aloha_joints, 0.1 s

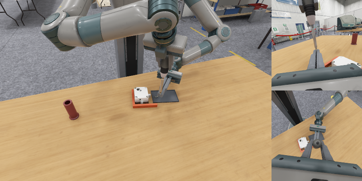R joints 73 25 -65 89 -77 98 110, 568 -41 269, -35 35 -87, 71 71 0, 32. L joints 45 35 -96 110 -54 -39 -76, 567 -39 102, 70 -70 -13, -71 -71 0, 3. Torso joints 755. Base. Camera 994 -313 589, -69 23 -69, 32 95 0
[0.779, 0.608, -1.682, 1.927, -0.940, -0.685, -1.331, 0.02, 1.279, 0.435, -1.139, 1.557, -1.342, 1.710, 1.916, 0.25, 0.755, 0.000, 0.000, 0.000]

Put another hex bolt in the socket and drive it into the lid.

[0.780, 0.609, -1.683, 1.931, -0.938, -0.687, -1.334, 0.00, 1.276, 0.435, -1.141, 1.552, -1.347, 1.707, 1.908, 0.18, 0.755, 0.000, 0.000, 0.000]
